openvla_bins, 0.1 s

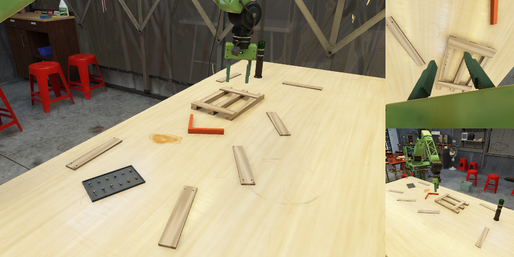R 171 -183 1127, -4 90 44, -99 -8 8, 62. Base. Camera 506, 0 -89 -45

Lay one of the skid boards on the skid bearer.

139 138 130 129 118 121 151 128 128 128
